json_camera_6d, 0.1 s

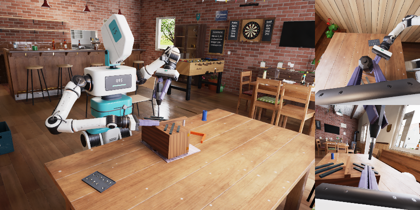R -4 105 1260, 95 5 30, 27 29 -92, 2. L 4 -46 1205, -35 91 -22, -83 -20 53, 34. Base. Camera 1457, 4 -95 -30
{"right": {"position": [-0.004, 0.105, 1.260], "rotation": [0.137, -0.955, -0.264, 0.274, 0.292, -0.916], "gripper": 0.002}, "left": {"position": [0.004, -0.046, 1.205], "rotation": [-0.439, -0.366, -0.821, -0.826, -0.195, 0.529], "gripper": 0.034}, "base": [0.000, 0.000, 0.000]}

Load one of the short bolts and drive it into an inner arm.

{"right": {"position": [-0.003, 0.105, 1.260], "rotation": [0.138, -0.955, -0.263, 0.273, 0.292, -0.916], "gripper": 0.000}, "left": {"position": [0.004, -0.039, 1.207], "rotation": [-0.439, -0.366, -0.821, -0.826, -0.195, 0.529], "gripper": 0.024}, "base": [0.000, 0.000, 0.000]}
